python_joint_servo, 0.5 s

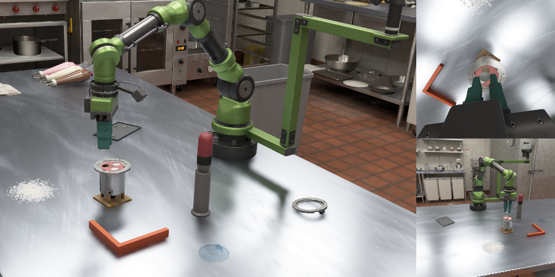R joints -4 36 14 74 -33 85 31, 493 107 158, 0 -1 -100, -61 -80 1, 17. Camera 1037 1230 657, -57 -74 -36, -81 59 6
arm.servo_j([-0.064, 0.631, 0.243, 1.287, -0.581, 1.476, 0.536])
arm.gripper.move(0.017)

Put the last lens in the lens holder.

arm.servo_j([-0.072, 0.646, 0.244, 1.373, -0.546, 1.352, 0.608])
arm.gripper.move(0.011)
